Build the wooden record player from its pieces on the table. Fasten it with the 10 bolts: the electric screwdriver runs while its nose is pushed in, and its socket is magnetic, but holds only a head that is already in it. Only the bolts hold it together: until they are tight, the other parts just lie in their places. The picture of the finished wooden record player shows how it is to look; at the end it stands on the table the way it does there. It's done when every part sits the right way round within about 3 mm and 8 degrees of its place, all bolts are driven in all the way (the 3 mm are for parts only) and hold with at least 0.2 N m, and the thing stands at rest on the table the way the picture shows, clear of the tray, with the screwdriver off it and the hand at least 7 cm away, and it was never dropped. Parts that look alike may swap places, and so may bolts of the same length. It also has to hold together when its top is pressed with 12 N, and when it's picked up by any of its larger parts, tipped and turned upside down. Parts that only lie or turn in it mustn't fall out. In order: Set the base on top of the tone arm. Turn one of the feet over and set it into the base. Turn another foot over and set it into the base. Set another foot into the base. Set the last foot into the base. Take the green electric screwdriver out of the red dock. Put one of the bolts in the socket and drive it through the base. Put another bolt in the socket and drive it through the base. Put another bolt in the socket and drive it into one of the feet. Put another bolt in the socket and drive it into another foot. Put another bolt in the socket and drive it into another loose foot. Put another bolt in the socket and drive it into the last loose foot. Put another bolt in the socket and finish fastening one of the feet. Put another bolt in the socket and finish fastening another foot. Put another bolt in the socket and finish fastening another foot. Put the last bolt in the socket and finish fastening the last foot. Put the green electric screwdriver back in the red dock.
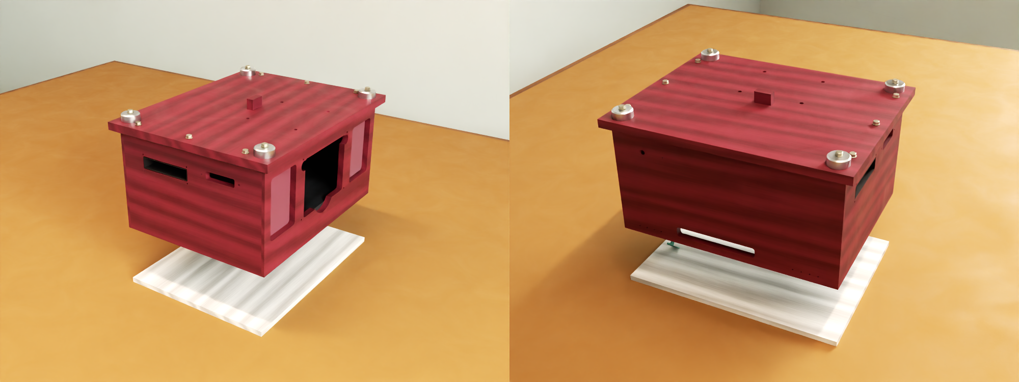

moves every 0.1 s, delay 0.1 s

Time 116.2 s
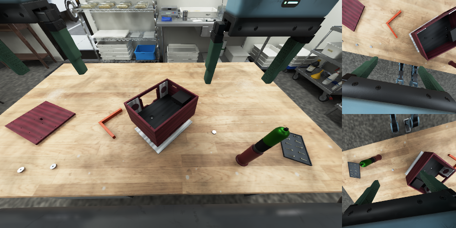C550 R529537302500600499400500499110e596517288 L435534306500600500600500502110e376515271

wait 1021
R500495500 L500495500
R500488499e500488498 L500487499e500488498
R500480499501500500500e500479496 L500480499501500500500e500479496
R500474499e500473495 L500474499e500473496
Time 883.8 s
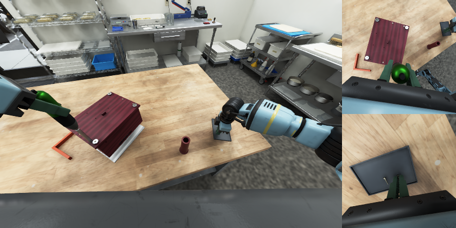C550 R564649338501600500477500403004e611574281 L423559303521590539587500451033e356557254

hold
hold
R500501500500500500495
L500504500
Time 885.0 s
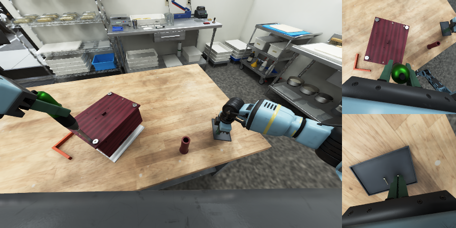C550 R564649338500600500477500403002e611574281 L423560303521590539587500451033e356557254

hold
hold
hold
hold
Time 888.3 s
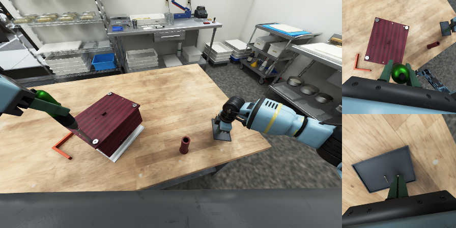C551 R563646338500600500478500402002e612573281 L423559303521590538587500451033e356556254

R489468499499488500500 L501485500e500488504
R489475499500476500500 L501483500e501486505
R489480499500469500500 L507484503e504486512
R488482498500468500500 L514486507e509487520
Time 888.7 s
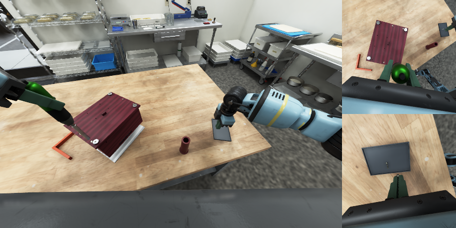C550 R559633338500600500503500400002e612568283 L424553303521590538587500451033e357551256

R485482498500469503500 L520488510e512487523
R483483499501470506500 L521492512e512486521
R480485499501470510500 L522496512e512487519
R479485498501471512500 L522496513e513488519
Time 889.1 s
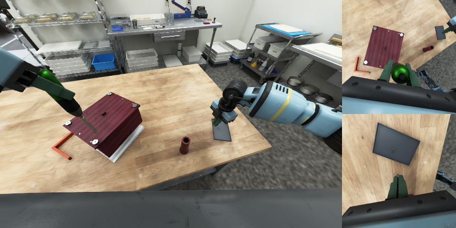C551 R552625337494600500548503412002e611564285 L432548307521590538587500451033e361545264

R478483498502471513500 L523494512
R479488496502471513500 L523498510e515490519
R478485497504472514500 L524496509e514486516
R478485497506472514500 L523495509
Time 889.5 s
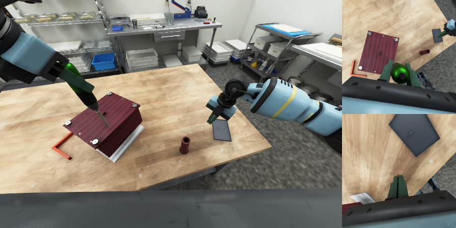C551 R542619336475597496579518441002e611564285 L442547312521590538587500451033e367540273

R476485498508472514500 L523495510
R475487498508473514500 L522496512
R475486499509474515500 L523494512e519491517
R475487498511474515500 L523494512e518486513
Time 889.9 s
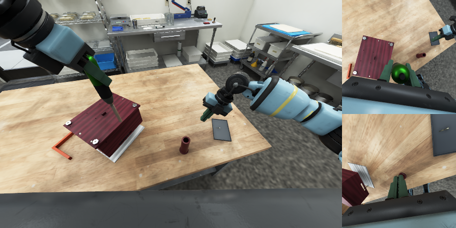C551 R531612335458590493589540480002e610565285 L452545317521590538587500451033e375537281

R475487497513475515500 L524494511e517483511
R474486498514476515500e495507501 L524493510
R474490496514476515500 L523497509
R474486497515476516500 L523494510
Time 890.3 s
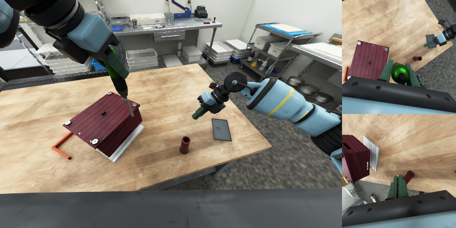C551 R520606334441580491577559522002e608569286 L463543322521590538587500451033e383531287

R475493495516478516500 L523499512
R476490497518480516500 L523497512
R477489497519481516500 L516497507
R476489496520481516500 L506498502
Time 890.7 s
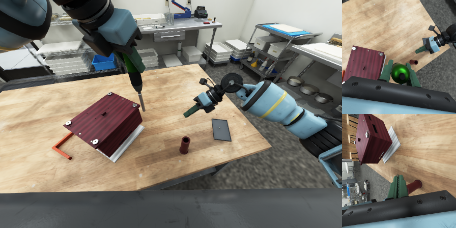C551 R509602333427568488549564560002e605574286 L472543327521590538587500451033e392528292

R476490497520482517500
R476491498521482517500
R479492498522484517500
R480492498523486517500 L501499500
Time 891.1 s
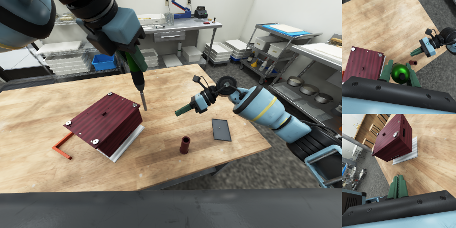C551 R499598332416552485514548586002e600581286 L473542327521590538587500451033e394528293

R480493496524487517500 L508498504
R478493496524488517500 L516498509
R475492496519491520500 L519500511
R473491496513494524500 L517502510
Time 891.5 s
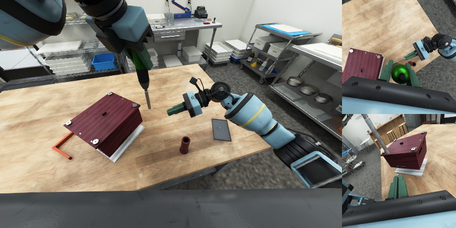C550 R490594330407534483488516598002e594589285 L477542330521590538587500451033e397528295

R476493497508497522500 L514503507
R483494497505499515500 L511502506
R491496498503500508500 L508501504
R498499499501500503500 L505500502
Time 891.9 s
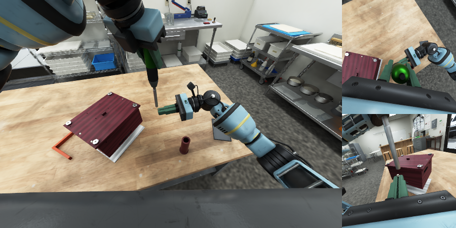C551 R481591329402510482482501598002e584600281 L483543333521590538587500451033e403528297

R500500500
L501499500
hold
hold
hold
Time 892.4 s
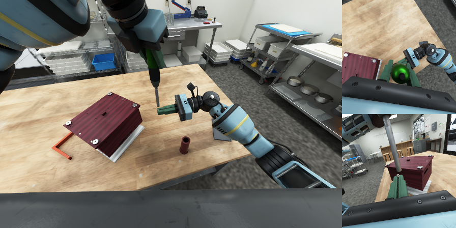C551 R481591329402509482482500598002e583601280 L484544334521590538587500451033e405528298

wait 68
L499499499
L499501498
L498503496
L498503496
L499503496
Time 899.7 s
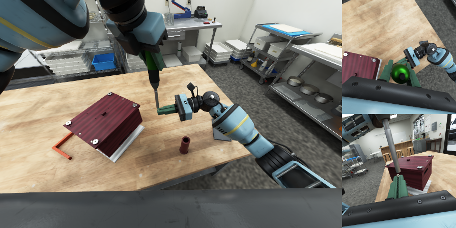C551 R481591329402509482482500598002e583601280 L484545333521590538587500451033e404528297

L499503497
hold
hold
hold
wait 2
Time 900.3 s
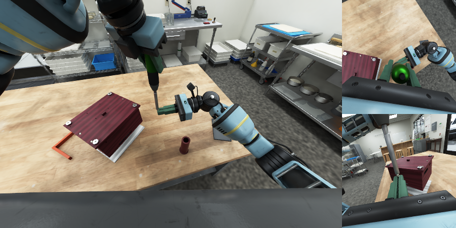C551 R481591329402509482482500598002e583601280 L483546332521590538587500451033e403529297

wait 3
L500500500
L500501501
L499502500
L498501499
L499500498
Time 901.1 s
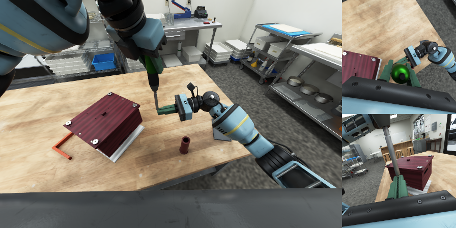C551 R481591329402509482482500598002e583601280 L483547332521590538587500451033e403529297

L500500497
L501500498500497500500
L502500500500492500500
L501500502500487500500
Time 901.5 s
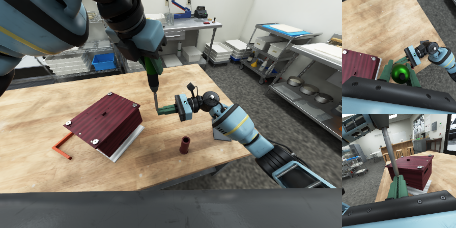C551 R481591329402509482482500598002e583601281 L483547331520590539589500454033e403529297

L499500503500483499500
L498500502500481499500
L497500501500481500500
L496500500500481500500
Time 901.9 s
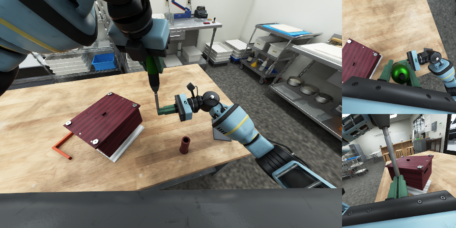C551 R481591329402509482482500598002e583601280 L483547332510590543598499478033e406527298

L496500499500481500500
L497500499500481500500
L499499499500481501500
L499499499500481501500
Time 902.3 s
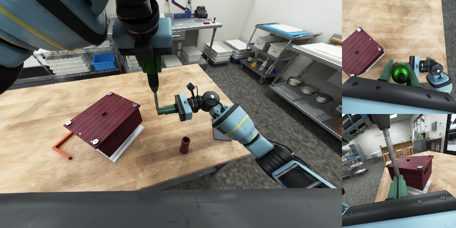C551 R481591329402509482482500598002e583601281 L481547332498590544600499507033e410525299

R501500500 L499499499500481500500
L498500499500480500500
L498501499500480500500
L498501499500481500500
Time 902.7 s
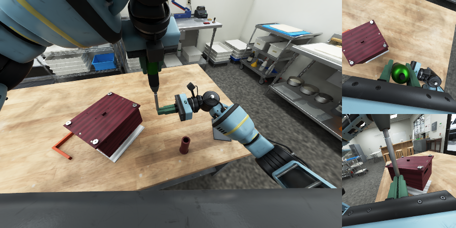C551 R481591329402509482482500598002e583601281 L481547332484590541593500536033e416523300

L498501499500481500500
L498501499500481500500
L498500498500481500500
L499500498500486500500
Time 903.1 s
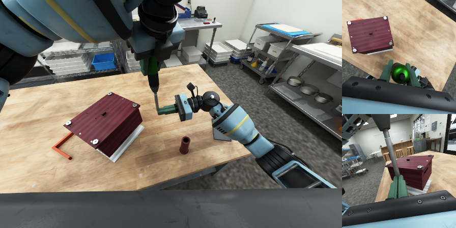C551 R481591329402509482482500598001e583601281 L480548332473590535579499562033e421520299

hold
hold
hold
L500500500
Le500495498
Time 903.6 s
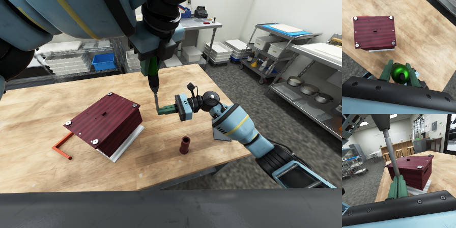C551 R481591329402509482482500598001e583601281 L480547331470590533573499568033e422517299

hold
hold
hold
hold
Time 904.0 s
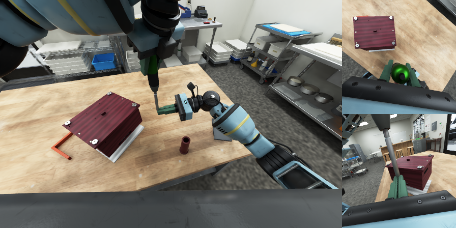C551 R481590328402509482482500598001e584601280 L480547331470590533573499568033e422515298

hold
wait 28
R500500500500500500514
R500500501500500500512 L500501500e500497499
hold
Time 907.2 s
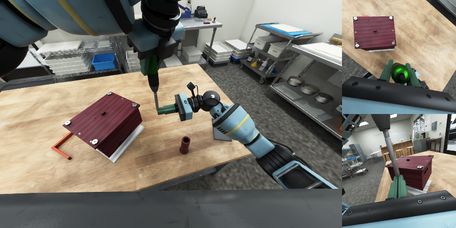C551 R481591329402509482482500598001e584601281 L480547331470590533573499568033e422515298

R500499500501500501500 Le500492497
R501500500500500499500 L500499500
R505500501499500495500 L500495500e500489495
R512504502497501489500 L499495500
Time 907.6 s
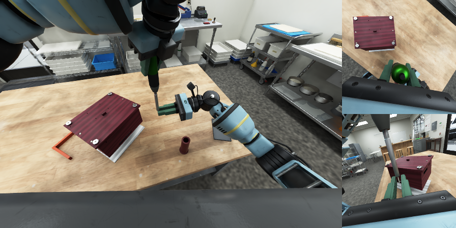C550 R481591329402511482482500598013e583600281 L480547332471590532573499568033e422513297

R522508504494503482500 L496493499e497489494
R529510505490504477500 L494494499500501500500e494489494
R528509504484507478500 L492496502500503501500e491491495
R524506504480511482500 L488498507500507500500e486492494
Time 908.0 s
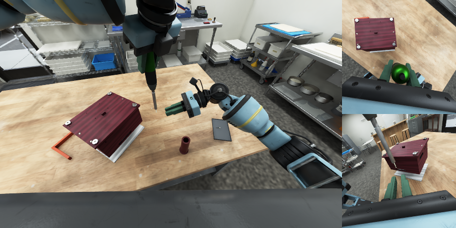C551 R491594331408535484489516598013e592592284 L477545331471590533574500567033e420509295

R521509503478512483500 L480502514500512500500e476492490
R522510503477513483500 L472503520500517500500e467495487
R523505505478515483500 L466498525500522500500
R526506504479516484500 L463499527500524500500
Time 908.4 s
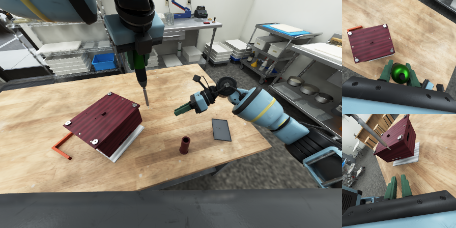C551 R501597332416553486515547587013e599582285 L468546338478590538586500550033e411505291

R527506505481517484500 L462500527500525500500e459514489
R528509505481518484500 L463502525500525500500
R528509504481518484500 L465500524500525500500
R529510504481519484500 L465499524500525501500
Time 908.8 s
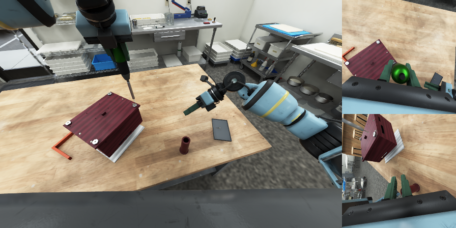C551 R513601335427568489548562562013e605575286 L452547350494590543599500515033e393512286

R529510505484520484500 L465497525500525501500
R530512505486522484500 L464499525500525500500
R530512504486523485500 L463500524500525500500
R530511504486523485500 L464502522501524500500
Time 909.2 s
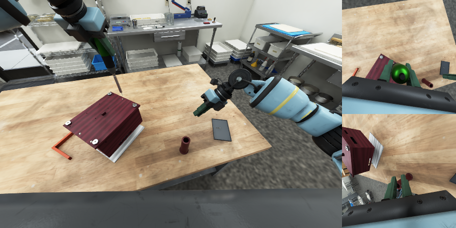C551 R525606337442581492577558527013e609569285 L436546361510590542597500478033e383519283

R529512505488524485500 L468505521501521500500
R528512505489525485500e505488499 L474508518500516501500
R528513504490525486500 L484509511500508501500
R529512505492526486500 L492506505
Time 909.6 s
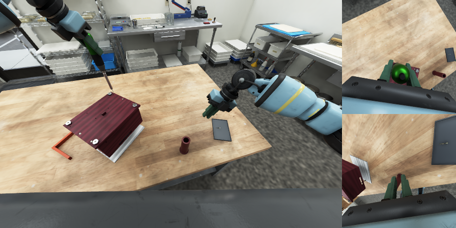C551 R538611339458591494590541486013e612565284 L423550369521590538588500452033e380525283

R529514505492526486500 L497503501
R527514506493526486500 L499500500
R525515505495527486500
R523513504498527487500
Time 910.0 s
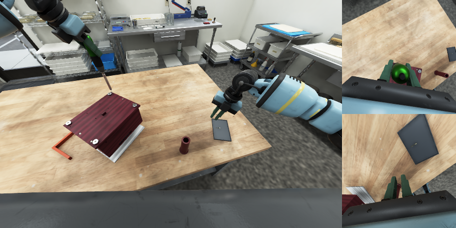C551 R550617341476597497583518447013e613562284 L422551370521590538588501452033e379527283

R523513504499528487500
R524515503499528487500
R522516502499528489500
R520516502499529492500
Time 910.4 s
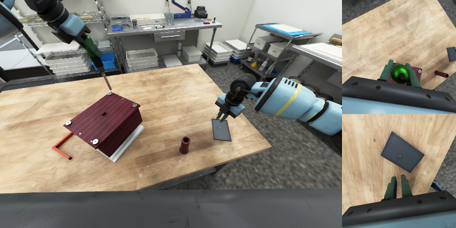C551 R561624343495600501556504417013e613562284 L422551370521590538588501452033e379527283

R518518503499530496500
R517519503500530499500e502505497
R516520503500530500500
R516522502500528500500
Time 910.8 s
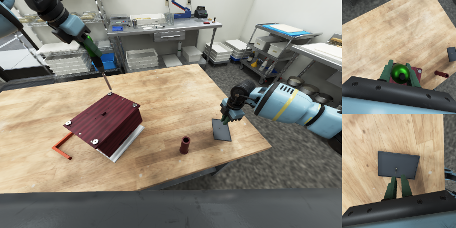C551 R568631344500600500514500401013e613565283 L422551370521590538588501452033e379527283

R514528501500520500500
R512530502500512500500
R508524501500507500500
R504514499500504500500
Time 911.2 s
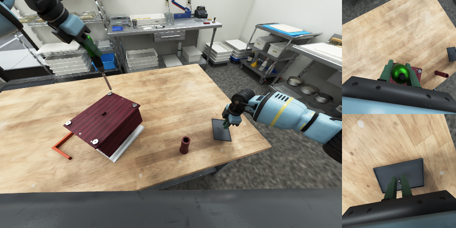C551 R574643345500600499487499401013e613569281 L422551370521590538588501452033e379527283

R502506499
hold
R500500500
hold
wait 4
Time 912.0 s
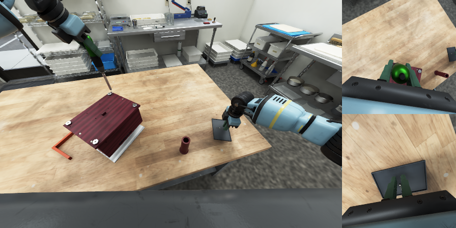C551 R575646345500600500485500401013e613571281 L422551370521590538588501452033e380527283

Le500506502
Re501498500 Le501514505
Le502518507
Re499496500 Le503516506
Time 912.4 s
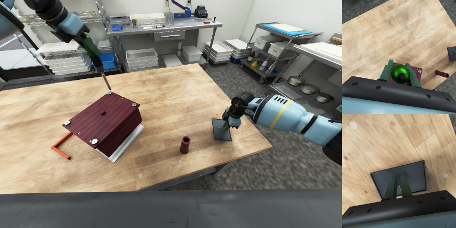C551 R575645344500600500485500401013e613571280 L422550369521590538588501452033e380529283

L500503499e505520507
Le505514506
Le506520508
Le508520508
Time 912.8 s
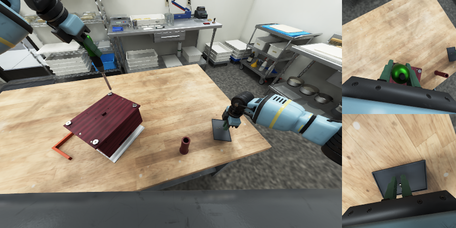C550 R575646344500600499485499401013e613570281 L422551370520590538588500452033e382536286

L501494500e509515507
Le510517507
Le511518507
Le512515507
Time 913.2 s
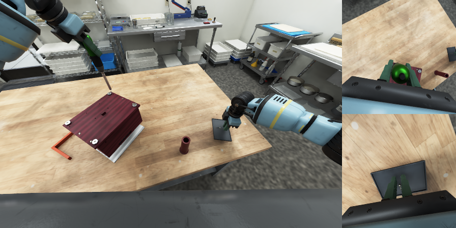C551 R575645344500600500485500401013e613571281 L422551370521590538588501452033e385545290

Le513516507
Le515515507
Le516514507
Le512510506
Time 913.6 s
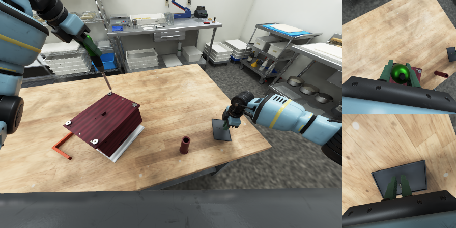C551 R575646345500600500485500401013e613571281 L422551370521590538588501452033e391552293

hold
hold
hold
hold
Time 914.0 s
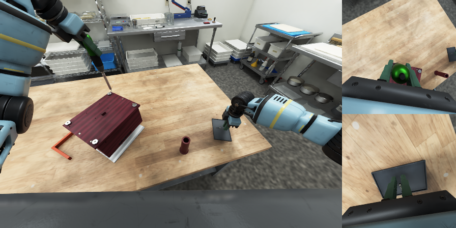C551 R575645344500600500485500401013e613570281 L422550370520590538588501452033e394554295

hold
hold
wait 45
L500501499
L500503498
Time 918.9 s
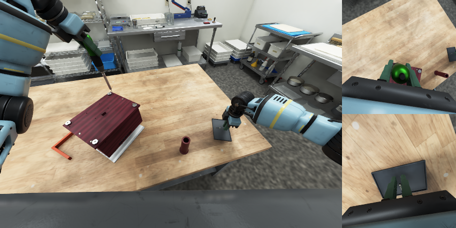C551 R575645344500600500485500401013e613570281 L422551370521590538588501452033e394554295

L500504497
L501504497
L501504497
L500502498
